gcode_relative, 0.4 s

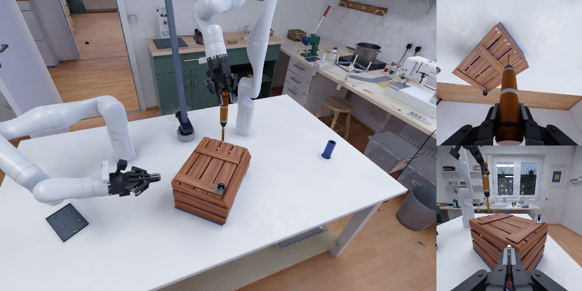R 420 -221 182, 0 99 -15, 100 0 0, 2. L 306 94 393, 48 6 -88, -13 99 -1, 31. Camera 1016 -216 807, -71 29 -64, 36 93 3

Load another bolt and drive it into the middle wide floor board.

T1 G91 G1 X0.2 Y0.5 Z0.0 A0.0 B0.0 C0.0 S1.7
T2 G91 G1 X34.7 Y-83.3 Z9.4 A0.0 B0.0 C0.0 S1.1
